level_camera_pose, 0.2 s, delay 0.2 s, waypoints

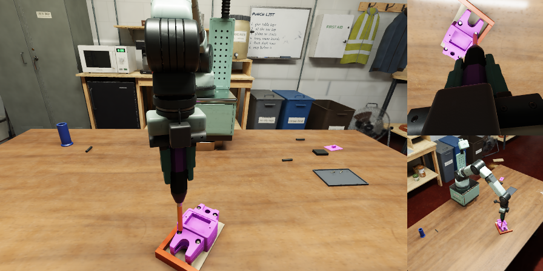R -43 225 323, 1 100 0, -96 1 -28, 32. Camera 1187, 1 41 91, 100 -3 0
R489556331501600500404501472032

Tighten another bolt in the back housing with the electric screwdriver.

R492552336501600500400501509000
